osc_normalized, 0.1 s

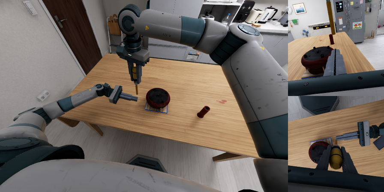R 506 139 1090, 1 0 -100, 35 94 1, 29. L 509 153 908, 0 -99 -14, -100 0 -1, 2. Base. Camera 130 18 1438, 61 12 -78, 20 -98 0

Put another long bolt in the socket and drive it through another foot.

[0.000, 0.000, 0.000, 0.000, 0.000, 0.000, 0.70, 0.000, 0.000, 0.000, 0.000, 0.000, 0.000, 1.00, 0.000, 0.000, 0.000]
